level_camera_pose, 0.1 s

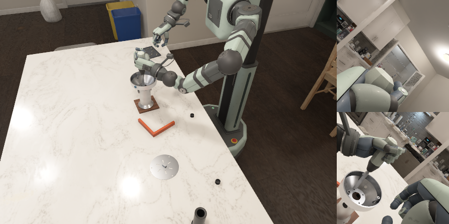R -44 570 1034, -9 97 -23, -85 -19 -48, 6, tips 14 26 90, 15 53 92, 6 37 62, -9 34 55. L -140 533 940, -34 -23 91, 91 17 38, 0, tips 31 -51 88, 17 -31 65, 5 -28 62, -7 -24 58. Base. Camera 1613, 0 70 71, 100 1 0
R489642509491597477415481452006t500500500i500500500m500500500r500500500 L465633485466477591591517538000t500500500i500500500m500500500r500500500 B500500500

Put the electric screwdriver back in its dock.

Ri500501500 L465634485466477591591517538000t497489494i500494478m500491482r499488482
